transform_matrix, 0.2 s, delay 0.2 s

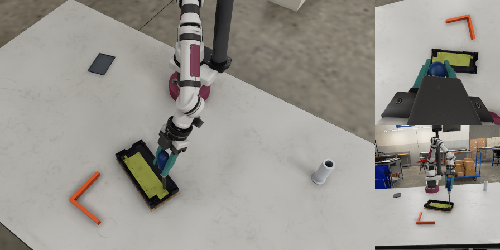R 426 184 193, 41 -14 -90, -35 -94 -1, 35. Camera 766 509 1086, -47 -32 -83, -56 83 0
matrix: 0.844 -0.347 0.408 0.426 -0.318 -0.938 -0.139 0.184 0.431 -0.012 -0.902 0.193; gripper: 0.035

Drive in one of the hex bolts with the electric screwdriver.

matrix: 0.843 -0.348 0.411 0.426 -0.318 -0.937 -0.141 0.186 0.435 -0.012 -0.901 0.193; gripper: 0.000
